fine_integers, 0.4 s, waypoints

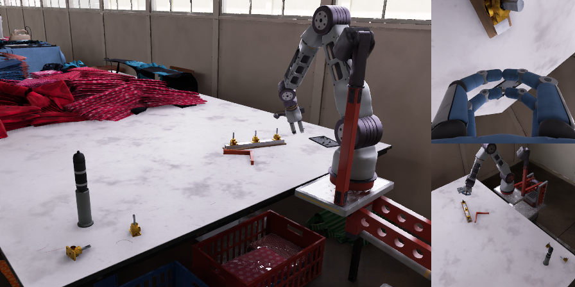R 737 -217 78, 7 -53 -85, 70 -58 42, 0, tips 18 -8 130, 18 7 130, -18 10 131, -18 -10 131. Base. Camera -363 1299 635, 70 -63 -33, -66 -75 2
73691,-21691,7773,23943,10000,-1951,0,1811,-775,13010,1842,664,12952,-1842,986,13139,-1842,-972,13138,0,0,0

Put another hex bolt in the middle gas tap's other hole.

73840,-19485,7292,21330,13941,-3507,30,1810,-720,12923,1842,607,12895,-1842,575,12939,-1842,-548,12910,0,13,-1
